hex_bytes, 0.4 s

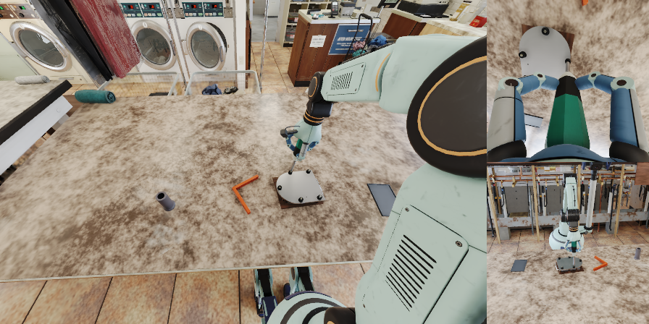R 209 465 412, -4 100 -2, 23 3 97, 29, tips 0 -23 132, 19 9 132, -19 12 132. Base. Camera 639, 0 78 62, 100 0 0

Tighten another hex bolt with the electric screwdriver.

8A888580D800800800E75800800800800800800800800800800800800
